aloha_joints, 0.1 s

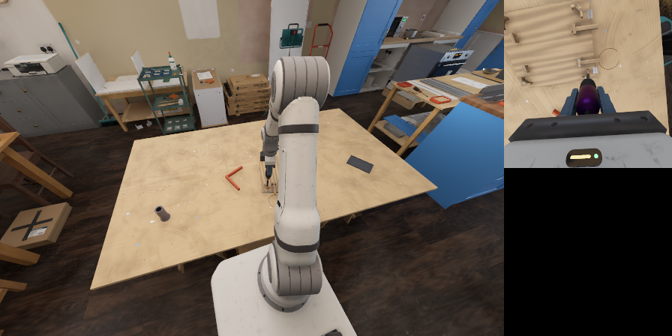R joints 16 31 115 -5 34 -83, 514 -140 177, -1 -4 -100, -94 33 -1, 35. Torso joints 554. Base. Head -19 48. Camera -1 125 824, 64 -21 -74, -32 -95 0
[0.278, 0.540, 2.016, -0.079, 0.586, -1.452, 0.32, 0.554, 0.000, 0.000, 0.000, -0.324, 0.836]

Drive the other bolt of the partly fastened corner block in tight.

[0.279, 0.544, 2.017, -0.077, 0.583, -1.454, 0.00, 0.554, 0.000, 0.000, 0.001, -0.321, 0.836]
